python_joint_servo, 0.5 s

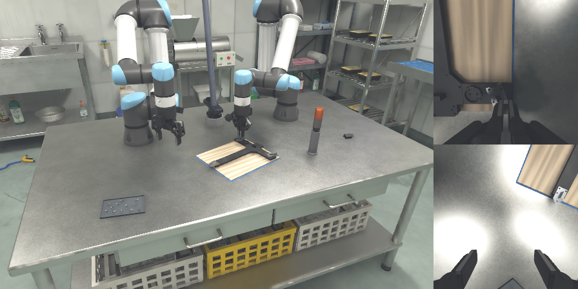R joints -8 -20 137 118 90 42, 379 -328 141, 0 0 -100, 77 64 0, 85. L joints 45 5 135 140 90 -28, 245 51 48, 0 0 -100, -95 -30 0, 7. Camera 1451 -522 700, -82 31 -48, 35 94 0
right.servo_j([-0.137, -0.345, 2.399, 2.054, 1.566, 0.738])
right.gripper.move(0.085)
left.servo_j([0.777, 0.089, 2.352, 2.446, 1.573, -0.484])
left.gripper.move(0.007)

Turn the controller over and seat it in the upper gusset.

left.gripper.move(0.022)
